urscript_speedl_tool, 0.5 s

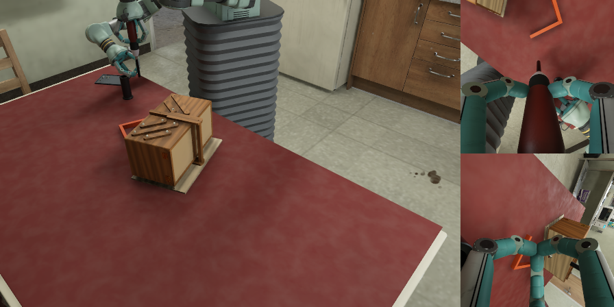R -404 699 1456, 69 60 -41, 30 -75 -59, 0, tips 0 -9 131, 7 3 131, -7 4 131. L -359 521 1357, 0 100 -2, -85 -1 -53, 25, tips 0 23 132, 18 -9 132, -17 -9 132. Base. Camera 835, 0 61 79, 100 1 0

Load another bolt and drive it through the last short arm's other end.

speedl(in_tool([-0.065, 0.074, 0.104, -0.57, -0.16, -0.33]), a=5) # right
rq_move(255) # right
set_thumb([0.000, 0.000, 0.000]) # right
set_index([0.000, 0.000, 0.000]) # right
set_middle([0.000, 0.000, 0.000]) # right
speedl(in_tool([0.000, 0.000, 0.000, 0.00, 0.00, 0.00]), a=5) # left
rq_move(236) # left
set_thumb([0.000, 0.000, 0.000]) # left
set_index([0.000, 0.000, 0.000]) # left
set_middle([0.000, 0.000, 0.000]) # left
set_base([0.000, 0.000, 0.000])
